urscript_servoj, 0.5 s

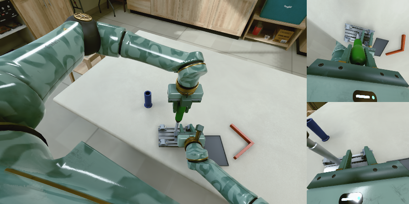R joints 32 3 -79 58 -35 -33 -81, 488 78 61, 77 44 -47, 50 -86 0, 39. L joints 85 29 -103 97 -126 89 74, 445 115 236, 1 0 -100, 50 -87 1, 36. Torso joints 449. Base. Camera 98 38 719, 53 31 -79, 50 -87 0
servoj([0.5666, 0.0543, -1.3781, 1.0180, -0.6030, -0.5843, -1.4142]) # right
rq_move(165) # right
servoj([1.4874, 0.5004, -1.7925, 1.6934, -2.1948, 1.5527, 1.2977]) # left
rq_move(173) # left
set_torso([0.449])
set_base([0.000, 0.000, 0.0000])

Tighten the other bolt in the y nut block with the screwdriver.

servoj([0.5671, 0.0526, -1.3784, 1.0132, -0.6009, -0.5813, -1.4136]) # right
servoj([1.4891, 0.5011, -1.7919, 1.6950, -2.1946, 1.5538, 1.2975]) # left
rq_move(197) # left
set_base([0.000, 0.000, -0.0003])
